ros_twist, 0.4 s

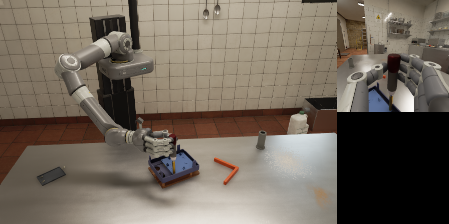R 716 -76 216, 78 63 7, 63 -78 1, 27, tips 0 -24 175, 30 27 178, 0 26 178, -30 24 177. Base. Camera 1544 -600 883, -75 47 -47, 53 84 -2

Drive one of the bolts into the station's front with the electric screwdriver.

twist: {linear: {x: 0.000, y: 0.000, z: 0.000}, angular: {x: 0.00, y: 0.00, z: 0.00}}
gripper: {position: 0.012}
thumb: {thumb_x: 0.000, thumb_y: 0.000, thumb_z: 0.000}
index: {index_x: 0.000, index_y: 0.000, index_z: 0.000}
middle: {middle_x: 0.000, middle_y: 0.000, middle_z: 0.000}
ring: {ring_x: 0.000, ring_y: 0.000, ring_z: 0.000}
cmd_vel: {linear: {x: 0.000, y: 0.000}, angular: {z: 0.000}}
